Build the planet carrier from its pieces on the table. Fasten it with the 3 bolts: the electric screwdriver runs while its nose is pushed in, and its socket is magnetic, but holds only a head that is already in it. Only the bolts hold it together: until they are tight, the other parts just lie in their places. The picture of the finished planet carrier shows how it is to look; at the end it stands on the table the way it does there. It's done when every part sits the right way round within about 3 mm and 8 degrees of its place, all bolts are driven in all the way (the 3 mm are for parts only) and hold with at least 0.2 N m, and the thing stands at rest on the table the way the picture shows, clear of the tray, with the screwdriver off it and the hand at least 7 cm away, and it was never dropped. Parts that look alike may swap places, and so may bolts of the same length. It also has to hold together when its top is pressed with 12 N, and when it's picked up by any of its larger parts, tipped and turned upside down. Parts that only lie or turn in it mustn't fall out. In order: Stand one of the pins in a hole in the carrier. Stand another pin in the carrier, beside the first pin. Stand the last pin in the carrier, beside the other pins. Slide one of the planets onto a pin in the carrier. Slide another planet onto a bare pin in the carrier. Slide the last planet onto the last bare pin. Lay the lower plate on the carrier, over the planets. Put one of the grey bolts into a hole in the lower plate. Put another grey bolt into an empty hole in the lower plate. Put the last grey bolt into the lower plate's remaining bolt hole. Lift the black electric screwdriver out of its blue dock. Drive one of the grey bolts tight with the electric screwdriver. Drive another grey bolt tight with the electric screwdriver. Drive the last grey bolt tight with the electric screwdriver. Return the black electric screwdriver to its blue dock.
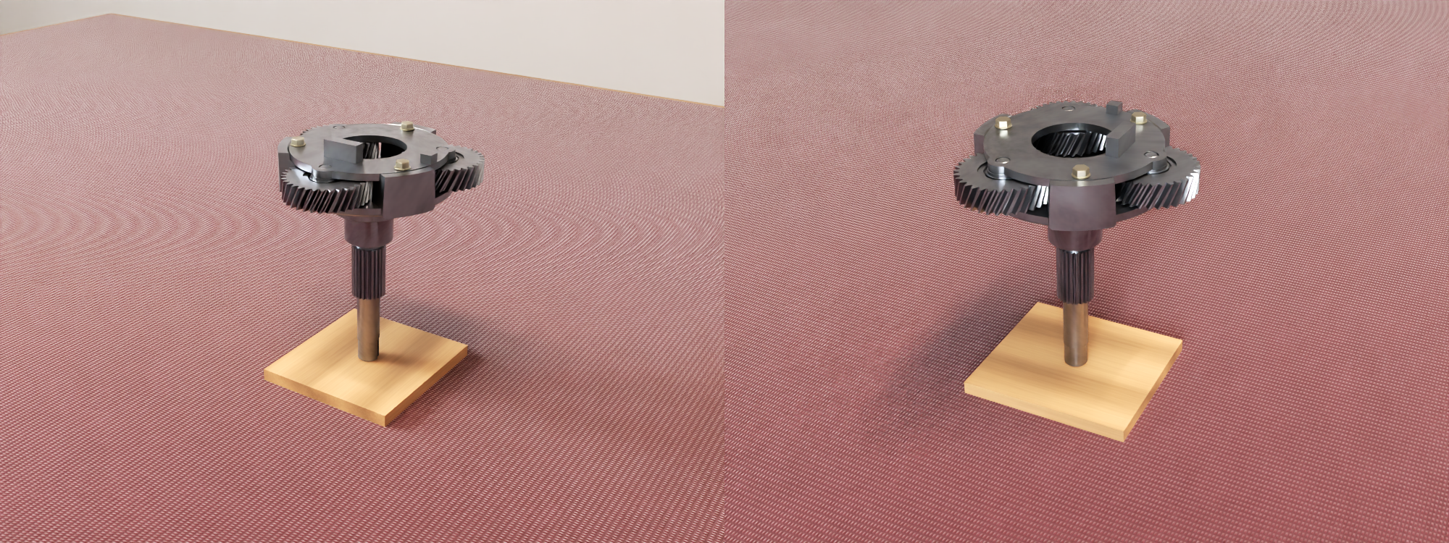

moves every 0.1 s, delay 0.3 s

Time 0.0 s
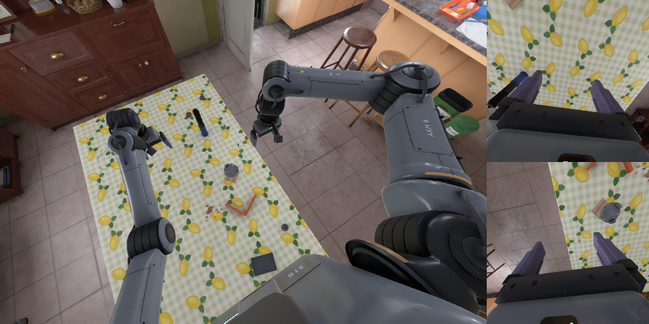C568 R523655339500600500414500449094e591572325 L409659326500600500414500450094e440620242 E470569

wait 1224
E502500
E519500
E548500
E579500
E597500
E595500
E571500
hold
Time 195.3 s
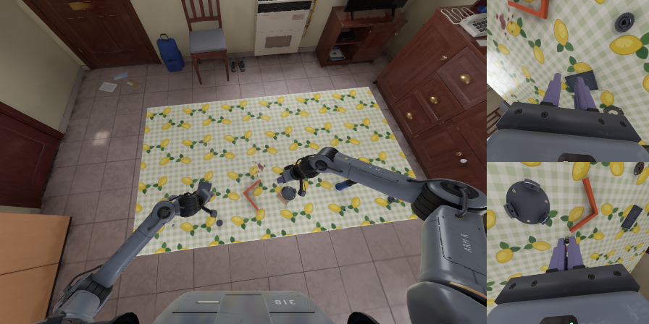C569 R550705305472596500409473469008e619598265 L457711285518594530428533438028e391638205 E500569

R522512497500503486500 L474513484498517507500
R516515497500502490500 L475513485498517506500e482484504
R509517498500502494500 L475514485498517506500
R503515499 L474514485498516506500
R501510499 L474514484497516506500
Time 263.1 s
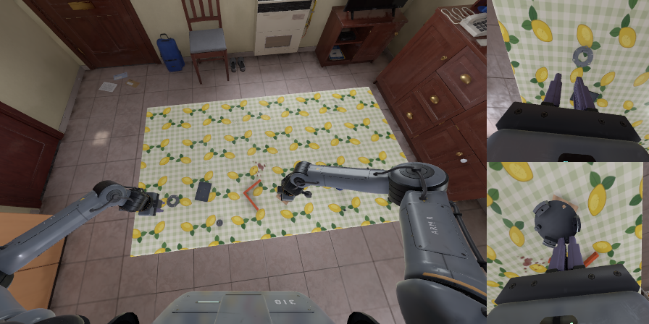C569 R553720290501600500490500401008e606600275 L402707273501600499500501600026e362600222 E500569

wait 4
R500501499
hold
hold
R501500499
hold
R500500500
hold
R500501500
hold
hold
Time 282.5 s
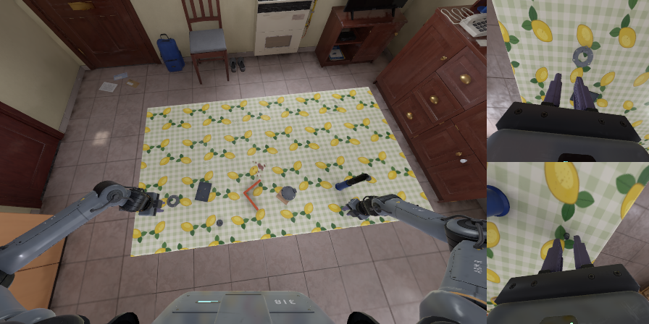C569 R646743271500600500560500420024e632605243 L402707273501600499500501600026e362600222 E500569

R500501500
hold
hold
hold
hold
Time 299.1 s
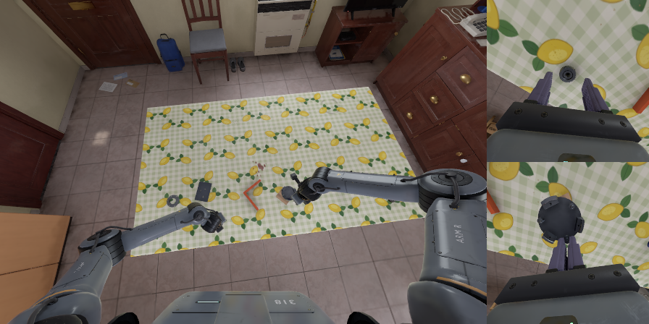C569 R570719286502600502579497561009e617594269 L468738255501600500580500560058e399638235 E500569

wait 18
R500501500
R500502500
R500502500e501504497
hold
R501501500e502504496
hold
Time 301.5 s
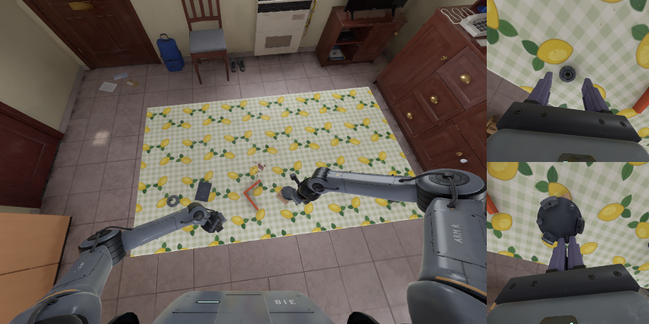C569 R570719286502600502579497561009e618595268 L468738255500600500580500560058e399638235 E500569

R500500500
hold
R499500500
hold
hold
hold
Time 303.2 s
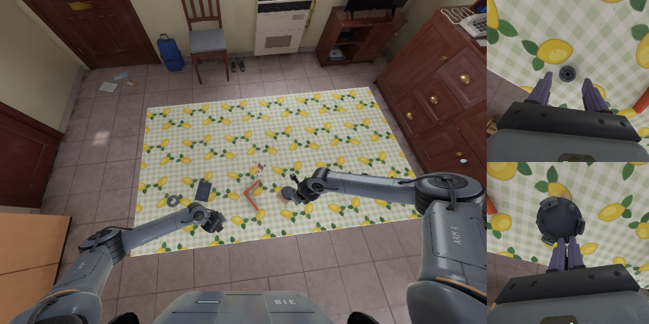C569 R570720286502600502579497561009e618597267 L468738255501600500580500560058e399638235 E500569

hold
hold
hold
hold
hold
hold
hold
hold
hold
hold
hold
hold
hold
hold
hold
hold
hold
hold
hold
hold
hold
hold
hold
R500500500500500500514
R500500500500500500504
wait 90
L500500500500500500492
L500502500
L500506500
L500510500
L500513500
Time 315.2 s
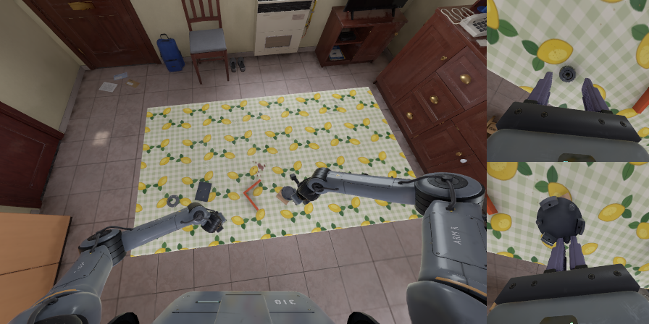C569 R570720286502600502579497561013e618597267 L468738255500600500580500560058e399638235 E500569

L499514501
L499513500
L500510500
L500506500
hold
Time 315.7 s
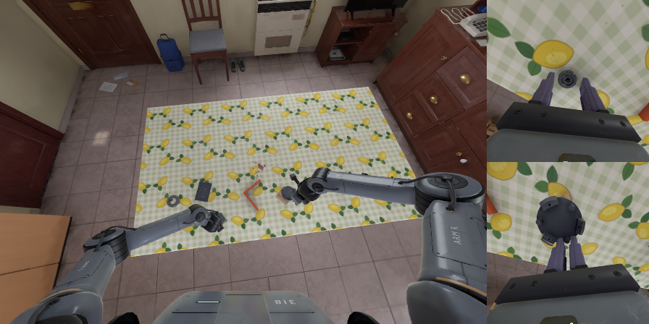C569 R570720286502600502579497561013e618597267 L468744255500600500580500560050e401639236 E500569

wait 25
L500500500500500500460
L500500500500500500460
L500500500500500500460
hold
L500500500500500500460
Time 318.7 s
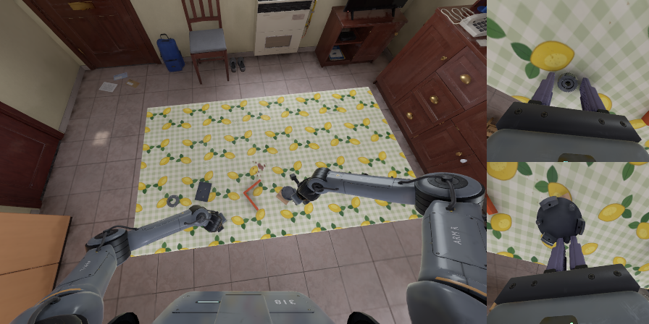C569 R570720286502600502579497561013e618597267 L468747255501600500580500560050e402639236 E500569

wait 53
R500499500 L500499500
R500496500 L500496500
R500492501 L500491500
R499485501 L501485501500500499500
R497479501500500501500 L502480501501499497500
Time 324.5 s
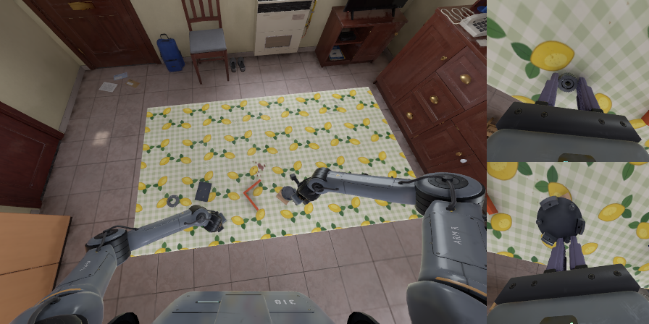C569 R570719286502600502579497561013e618596267 L468746255501600500580500560037e401639236 E500569

R492478504498498503500 L505480503503497493500
R485481508497496507540 L508483503504497489500
R476486514496495511540 L510485505505496486500
R471490516494494513540 L513487506506495484500
R468491517494493515540 L513488506507495483500
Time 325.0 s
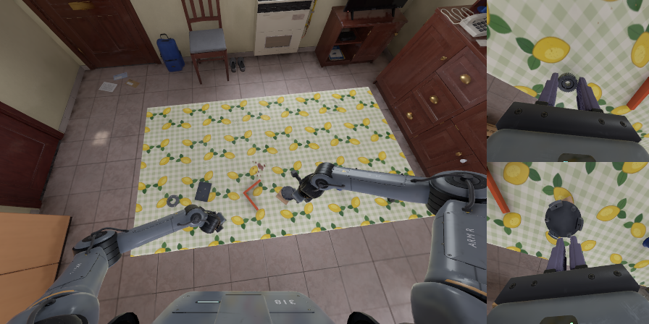C569 R567710288498600500578501563013e621592267 L470737256508600503578492562037e396636234 E500569

R468491516494492516540 L513487506506495483500
R469492513494492516527 L513487506506495483500
R469492510495493516500 L513486507506495482500
R470491506496494516500 L512487505506496482500
R471491502496493517500 L512487505505496482500
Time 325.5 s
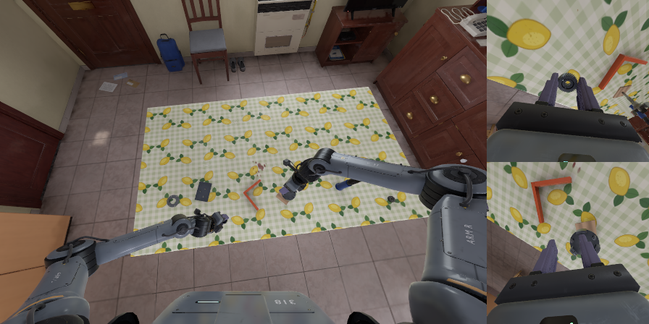C569 R551705296473595488565528571051e618591270 L477730259537592515565463566037e386631229 E500569

R473491499497493517500 L512486506505496482500
R474490496497494517500 L511486506504496482500
R475490490497494517500 L511486506504496482500
R476490487497495518500 L512485505504496482500
R477491483497495518500 L512485505504497482500
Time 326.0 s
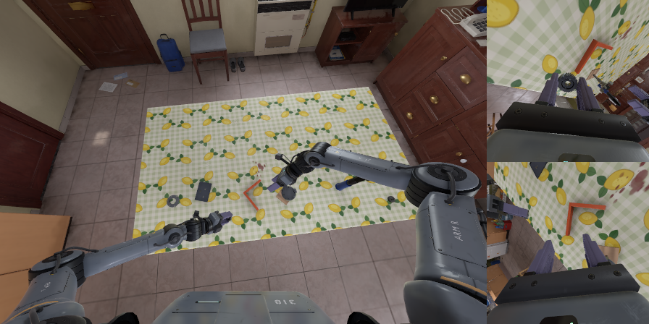C569 R535699298447581476543550575056e613594272 L484722262563572528542438566037e381628222 E500569

R478491480498495517500 L511485505504497482500
R478490477499496518500 L511485505503497481500
R479490474499496518500 L511485504503498481500
R480491473499496517500 L511485504503498482500
R479492475499497515500 L510484505503498482500
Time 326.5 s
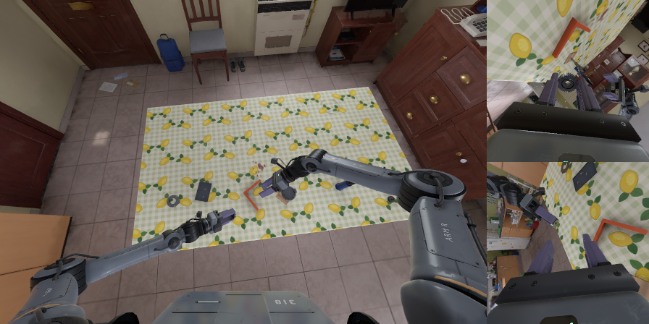C569 R521694289426558466515564575056e612600270 L490714265582544537513423563037e382630217 E500569

R480496479499498511500 L509484505503499481500
R482500484499499507500 L509484504503500481500
R487502490499500504500 L510484505503500482500
R492502495e496502502 L510485504503500482500
R497501498 L509485504503500481500
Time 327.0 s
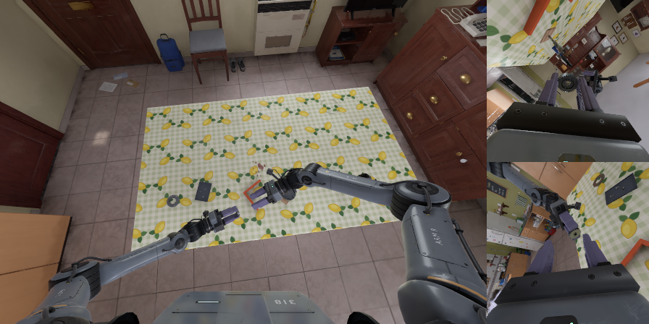C569 R510690276416536460493567574056e612608266 L496705268591511541483421559037e388636214 E500569

L508485504502500482500
L508485504502501483500
L507487503502501485500
L505491502502500490500
L502495501501500494500
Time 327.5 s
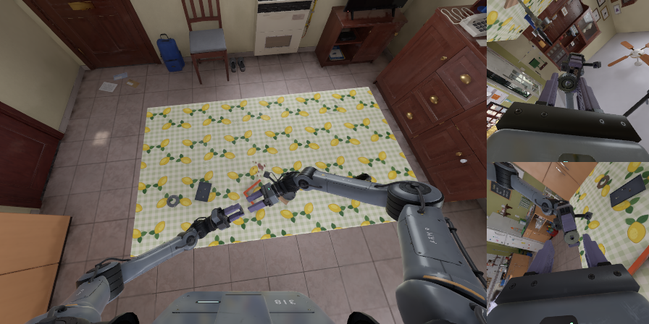C569 R507691274415534460492567574056e611610266 L500697270589477540457428555037e400643212 E500569

R499500500
hold
hold
hold
hold
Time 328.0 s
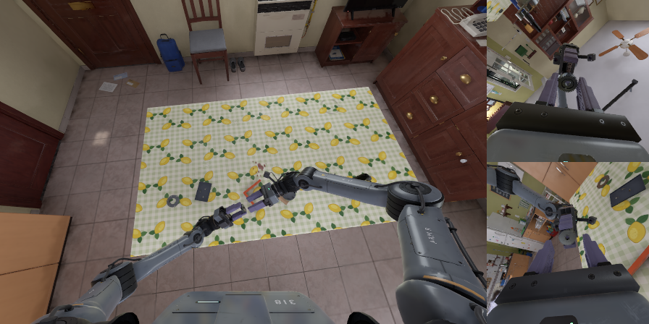C569 R507691274415534460492567574056e611610266 L502693271585464539448434554037e407647212 E500569

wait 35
R499501500
R498501499
R496501497
R492503496
R489504495501501500500
R488503495
R490503495500501500500
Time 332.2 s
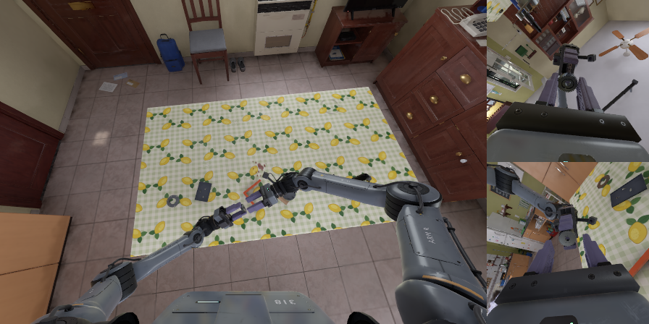C569 R506692273415534460492567574056e610610266 L502693271585464539448434554037e407647212 E500569

R493502497
R497502498
hold
R500500500
R499500500500500500460
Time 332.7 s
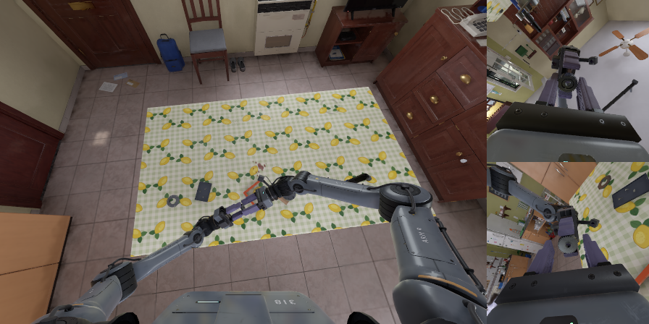C569 R501693270414534461493566574056e608613266 L502693271585464539448434554037e407647212 E500569

R500500500500500500460
R500500500500500500460
hold
R500500500500500500460
R500500500500500500490
R500500500500500500490
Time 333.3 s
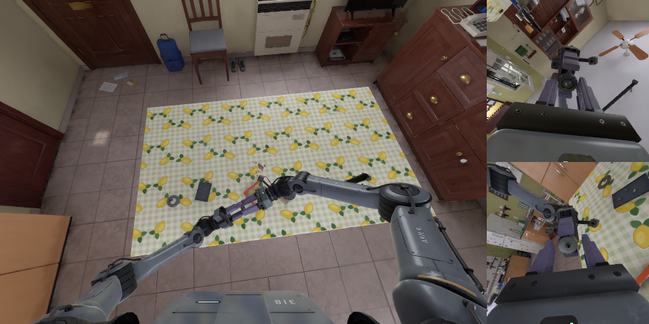C569 R501693270414534461493566574045e608613265 L502693271585464539448434554037e407647212 E500569

R500500500500500500490
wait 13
L501500500500500499523
hold
L501499500500500500500
L500499500
hold
hold
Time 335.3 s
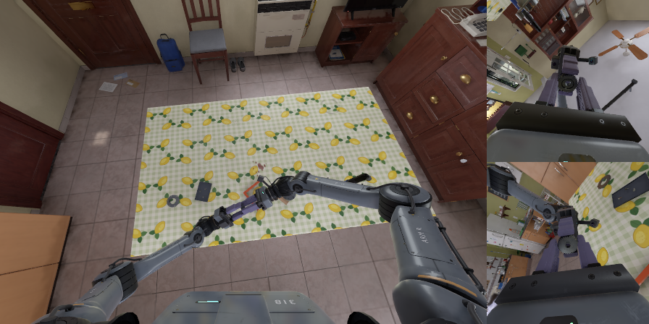C569 R501694270414535461493566574038e608613266 L502693271585464539447434554037e407647212 E500569

hold
hold
hold
hold
hold
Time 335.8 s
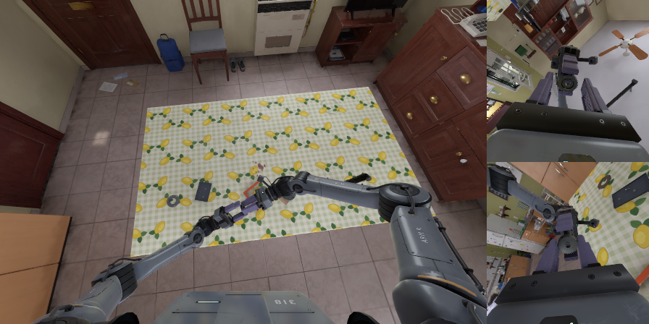C569 R501694270414534461493566574038e608613266 L502693271585464539448434554060e407647212 E500569

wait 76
R502499501 L498501499
R505498503 L496502498
R511497505501500499500 L490504498500500501500
R519498508502500496500 L482505498499500503500
R525501510504499493500 L475506500498500507500
R529505512507499489500 L470507504498499512500
R531508513508499486500 L467506508497499515500
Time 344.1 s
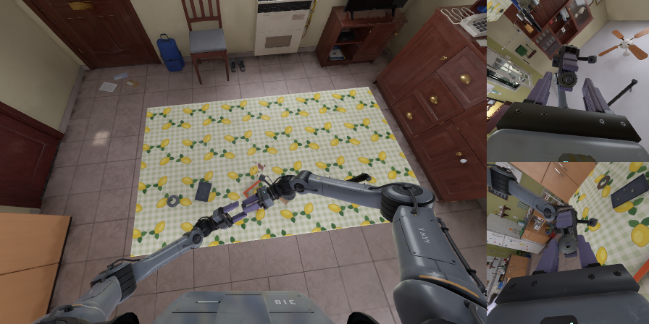C569 R503693272415535462494566575038e609612265 L500694270585465539448434554060e406646211 E500569

R533509514509498485500 L465505510496500516500
R533510514510498484500 L464504511497500517500
R533511515510498483500 L464504511497500518500e465469510
R533511514509498483500 L465505510496500518500
R534510515509498484500 L464505511496500517500
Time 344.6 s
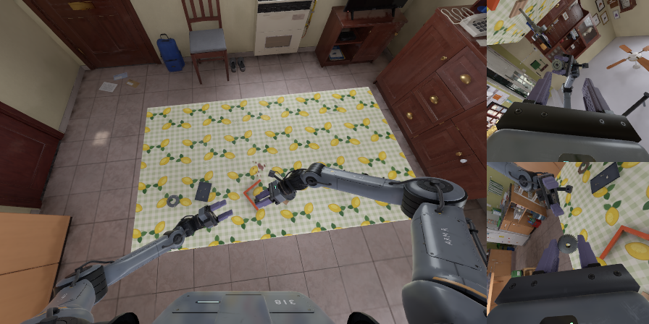C569 R519696278425557466505556583038e616602267 L483697273590487541464427557060e389636212 E500569

R534509514509497484500 L464504509496501517500
R534508514508497483500 L463504509496501517500
R534508515508498483500 L462504510496501517500
R534508515509498483500 L463505509496501518500
R535508514509497483500 L463505508496502518500
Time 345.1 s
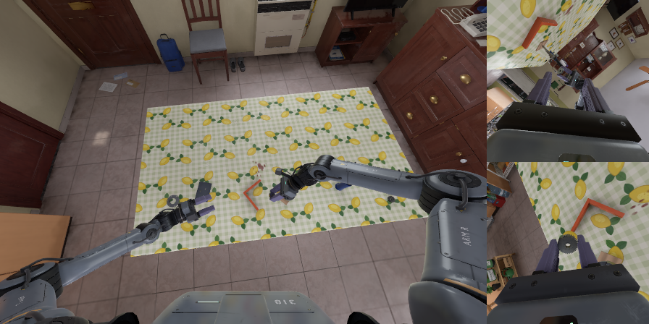C569 R540702287451585478517534592038e619592269 L461700279589524540493423563060e370616217 E500569

R535508514508497483500 L462505509496502517500
R533508515508498483500 L462505510496502517500
R531509514507498484500e491496509 L462505510495503517500
R526512512506498487500 L461504510495503517500
R519515509505498491500 L461503510495503518500
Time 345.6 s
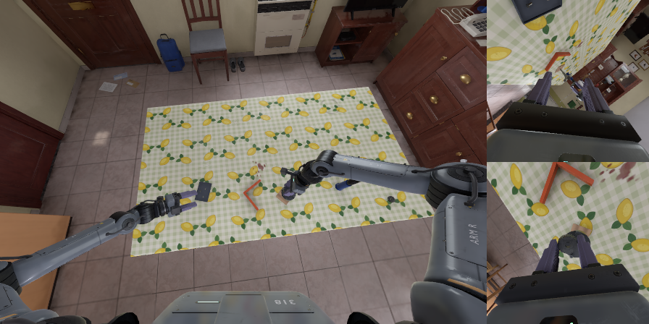C569 R560706295482598491520512597038e617588271 L440703284576555534519430569060e363602220 E500569

R511516503503499494500 L461503508495503517500
R504512501 L461503508495503517500
R500507501 L461503509495503517500
L461503509494503517500
L461503509494503517500
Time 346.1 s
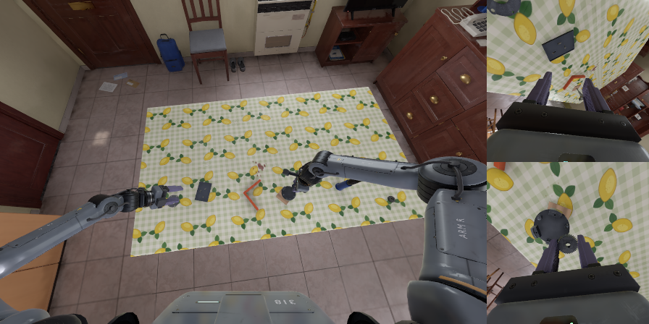C569 R570713300500600500518500598038e614589274 L420705289558577525542445573060e361595222 E500569

L462502509494504517500
L461502508494504517500
L461502509493504517500
L463502508493504516500
L466501508494503514500
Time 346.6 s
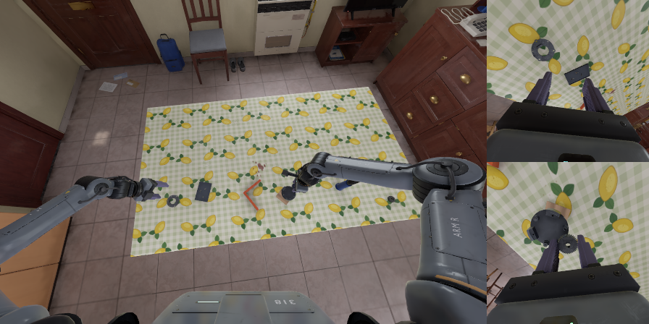C569 R570715300501600500518500598038e613590274 L398706293531594513560470574060e361594228 E500569

L472501505495502511500e506501516
L482501504497502508500
L491500503498501505500
L497500500
hold
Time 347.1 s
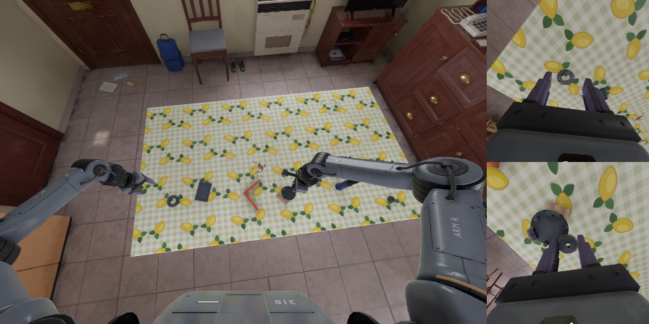C569 R570715300501600500518500598038e613590274 L379707297505600501570496572060e365596237 E500569

hold
hold
hold
hold
hold
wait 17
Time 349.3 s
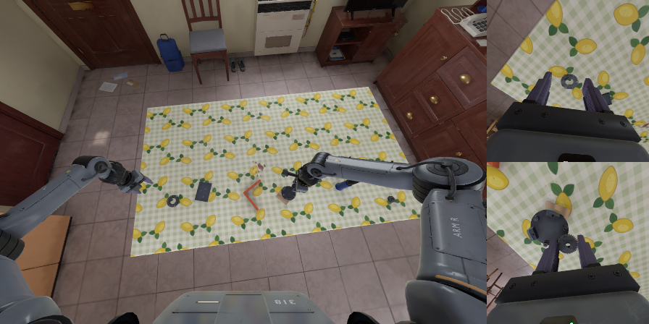C569 R570715300501600500518500598038e613590274 L376707298501600499570500571060e365596238 E500569

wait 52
R498501500
R495502501
R491504501
R489505502500500501500
R490506502
R492505501500500501500
R494503500
hold
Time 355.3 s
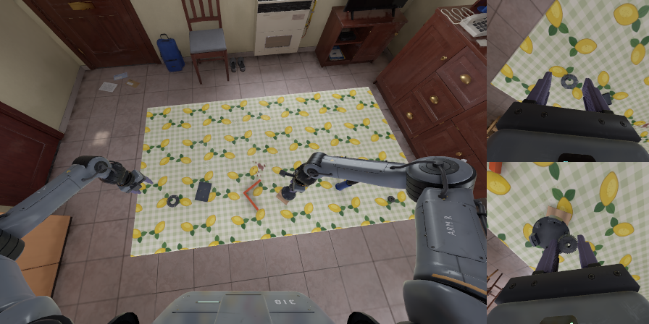C569 R566717301500600500519500598038e610593276 L376707298501600499570500571060e365596238 E500569

hold
hold
hold
hold
hold
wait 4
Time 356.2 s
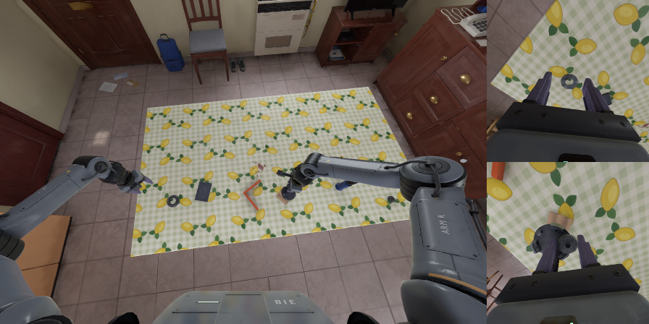C569 R564718301499600500518500598038e609594276 L376707298501600499570500571060e365596238 E500569

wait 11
R500502500
R500504501
R501503500
hold
hold
R500501500
hold
R499500500
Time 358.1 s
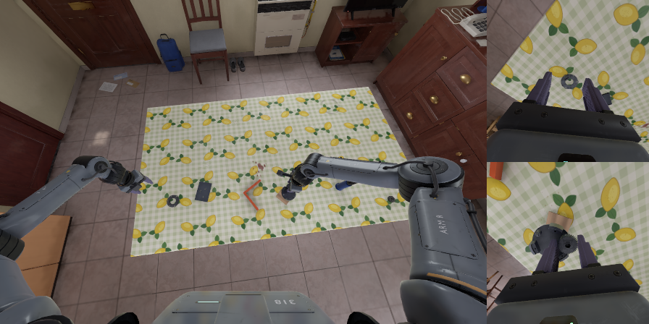C569 R564719301499600500518500598038e608594276 L376707298501600499570500571060e365596238 E500569

hold
R499501500
R499501499
R500500499
hold
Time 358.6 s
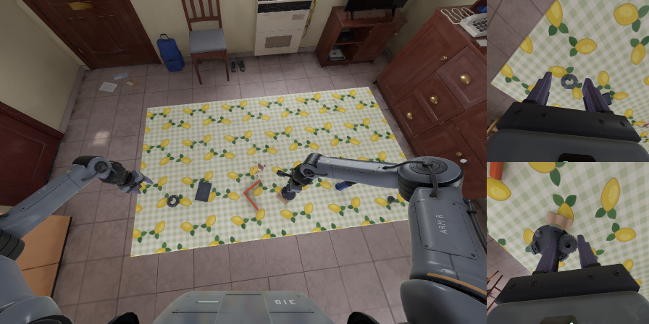C569 R564719301499600500518500598038e608594276 L376707298501600499570500571060e365596238 E500569

hold
R501500500
hold
hold
R499500501
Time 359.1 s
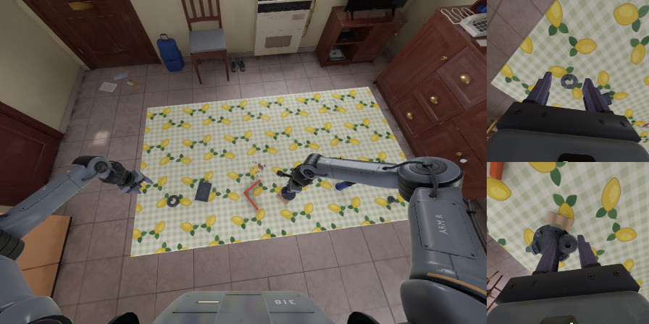C569 R564719301499600500518500598038e608594276 L376707298501600499570500571060e365596238 E500569

R499501501
hold
R500501500
hold
hold
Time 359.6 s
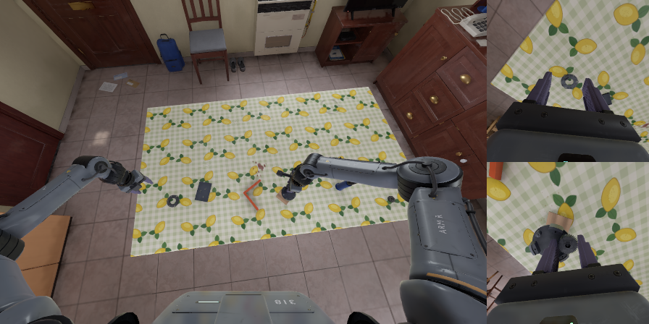C569 R564720301499600500518500598038e608595276 L376707298501600499570500571060e365596238 E500569

hold
hold
hold
hold
hold
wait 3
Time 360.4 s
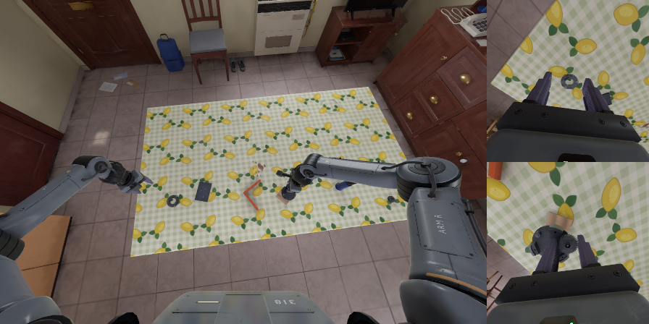C569 R564720301499600500518500598038e608595276 L376707298501600499570500571060e365596238 E500569

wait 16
R500501500
R500503500
R500504500
R500503500
hold
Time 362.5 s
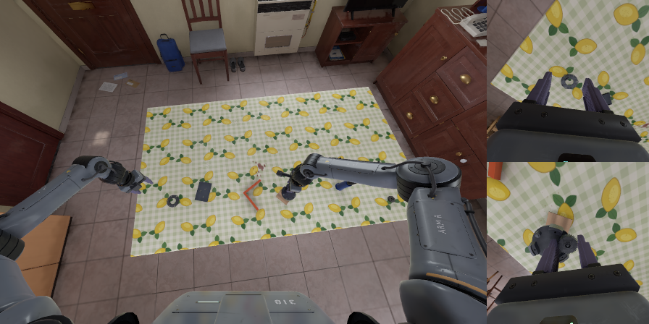C569 R564720301499600500518500598038e608595276 L376707298501600499570500571060e365596238 E500569

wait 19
R500500500500500500514
R500500500500500500505
hold
hold
hold
hold
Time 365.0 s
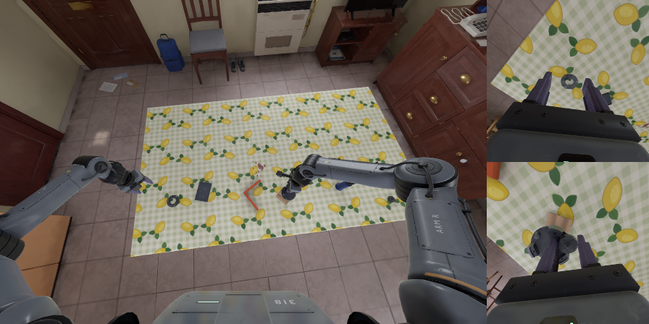C569 R564721301499600500518500598038e607596276 L376707298501600499570500571060e365596238 E500569

hold
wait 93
R500496500
R501491500
R502484500
R504479498500501500500
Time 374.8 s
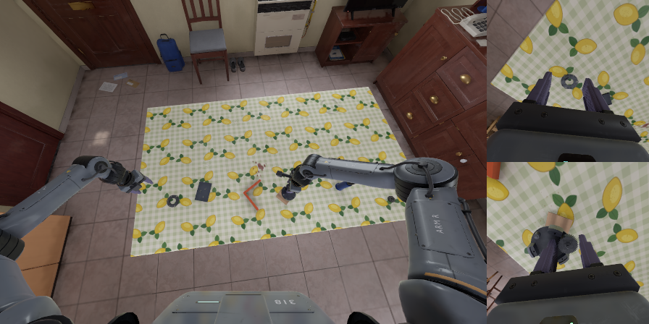C569 R564721301499600500518500598043e607596276 L376707298501600499570500571060e365596238 E500569

R512479494500504500500
R522483487499506500516
R532490481500509500500
R539496476500513500500e535497467
R543500474499514500500
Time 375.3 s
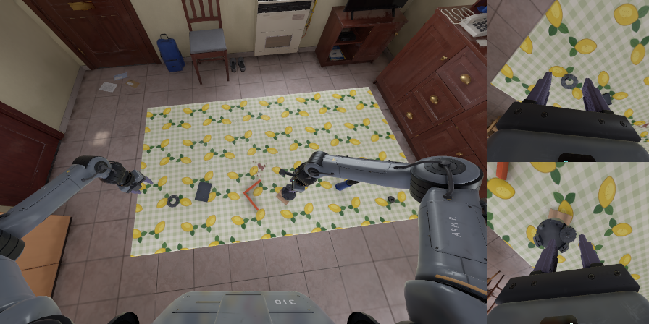C569 R568712299499600500522500598043e616588272 L376707298501600499570500571060e365596238 E500569

R545502474500514500500
R544503474500513500500
R544505472500513500500
R544506473500514500500
R544507474500514500500
